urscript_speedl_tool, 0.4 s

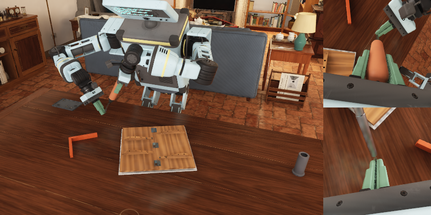R -297 714 1204, 52 80 -30, -50 0 -87, 2. L -204 551 1149, -44 86 25, -3 -29 95, 32. Base. Camera 784, 0 50 87, 100 -1 0

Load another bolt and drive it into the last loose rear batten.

speedl(in_tool([0.000, 0.000, 0.000, 0.00, 0.00, 0.00]), a=5) # right
rq_move(254) # right
speedl(in_tool([0.000, 0.001, 0.020, 0.00, 0.00, 0.00]), a=5) # left
rq_move(254) # left
set_base([0.000, 0.000, 0.000])
